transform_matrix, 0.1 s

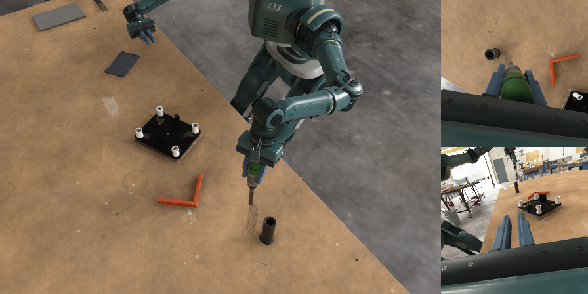R 441 -311 161, 9 100 0, 100 -9 0, 13. L 543 524 288, 24 11 -96, 43 -90 0, 33. Base. Camera 984 1031 1256, -34 -52 -78, -83 55 0
right matrix: 0.000 0.996 0.086 0.441 -0.005 -0.086 0.996 -0.311 1.000 -0.001 0.005 0.161; gripper: 0.013
left matrix: 0.871 0.429 0.238 0.543 0.414 -0.903 0.114 0.524 0.264 -0.001 -0.965 0.288; gripper: 0.033
base: 0.000 0.000 0.000

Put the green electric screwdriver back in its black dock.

right matrix: -0.001 0.996 0.085 0.441 -0.004 -0.085 0.996 -0.311 1.000 0.000 0.004 0.161
left matrix: 0.871 0.428 0.240 0.531 0.414 -0.904 0.108 0.563 0.264 0.005 -0.965 0.293; gripper: 0.000
